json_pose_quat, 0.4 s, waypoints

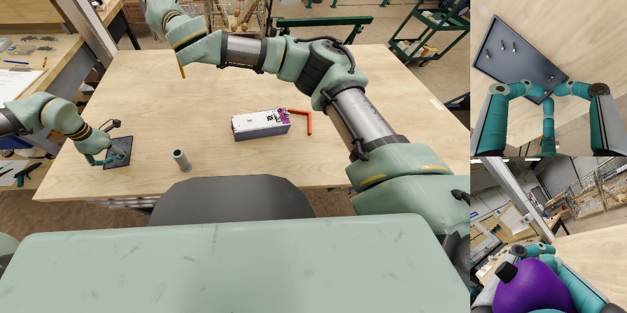R 657 189 396, 87 50 0, 23 -40 -89, 12, tips 0 4 135, -14 -8 57, 19 -12 85. L 403 440 35, 0 0 -100, -19 -98 0, 17, tips 0 17 132, 14 -8 132, -14 -8 133. Base. Camera 92 0 561, 49 -3 -87, -5 -100 0
{"right": {"position": [0.657, 0.189, 0.396], "rotation": [0.512, -0.679, 0.199, -0.488], "gripper": 0.012, "thumb": [0.000, 0.004, 0.135], "index": [-0.014, -0.008, 0.057], "middle": [0.019, -0.012, 0.085]}, "left": {"position": [0.403, 0.440, 0.035], "rotation": [0.001, 0.996, -0.093, -0.001], "gripper": 0.017, "thumb": [0.000, 0.017, 0.132], "index": [0.014, -0.008, 0.132], "middle": [-0.014, -0.008, 0.133]}, "base": [0.000, 0.000, 0.000]}

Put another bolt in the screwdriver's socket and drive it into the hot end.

{"right": {"position": [0.657, 0.190, 0.396], "rotation": [0.509, -0.681, 0.197, -0.488], "gripper": 0.000, "thumb": [0.000, 0.006, 0.133], "index": [0.013, 0.012, 0.021], "middle": [-0.022, 0.003, 0.021]}, "left": {"position": [0.406, 0.437, 0.036], "rotation": [-0.002, 0.927, -0.375, 0.000], "thumb": [0.000, 0.016, 0.132], "index": [0.013, -0.008, 0.132], "middle": [-0.013, -0.008, 0.133]}}
